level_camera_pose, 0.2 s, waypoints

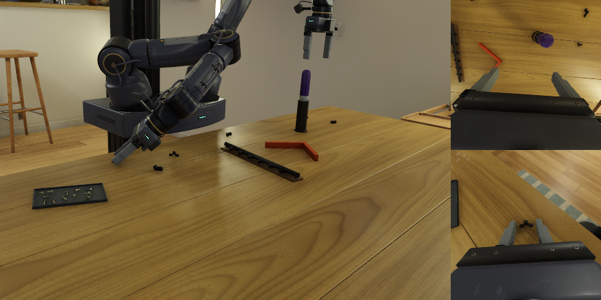R -268 379 1099, -73 67 -9, -13 0 99, 40. L 309 116 1462, -1 100 0, 69 1 72, 110. Base. Camera 397, 1 30 95, 100 -5 0
R433595525427567491487500599040 L577529615499600500569501572110 B500500500

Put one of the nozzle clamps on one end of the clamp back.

R434593525430571491487500599040 L577529616499600500569501572110
